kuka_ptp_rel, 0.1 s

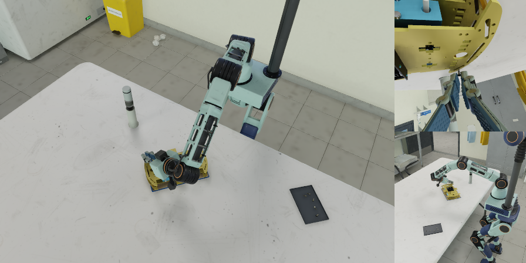R joints -16 65 -9 65 -42 83 -47, 589 -107 829, -22 -81 -55, 97 -26 0, 6. Torso joints 279. Base. Camera 1087 396 1830, -55 -31 -77, -52 85 3

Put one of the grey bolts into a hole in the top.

PTP_REL {A1 -0.68, A2 1.29, A3 -0.62, A4 -1.08, A5 -0.55, A6 1.26, A7 0.31}
GRIP(0.0)
